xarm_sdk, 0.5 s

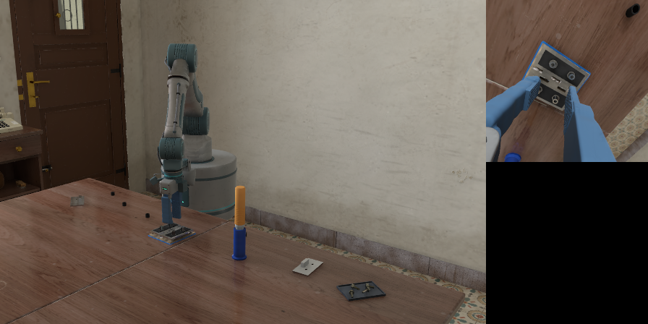R 463 285 825, -7 -2 -100, -97 -21 7, 46. Base. Camera 1738 1486 1505, -78 -56 -27, -58 81 1
arm.set_servo_cartesian([462.6, 284.6, 824.8, 176.0, -0.1, -77.6])
arm.set_gripper_position(435)
base.move(0.0, 0.0, 0.0)

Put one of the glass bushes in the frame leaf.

arm.set_servo_cartesian([463.0, 284.2, 839.5, 175.8, -0.2, -77.4])
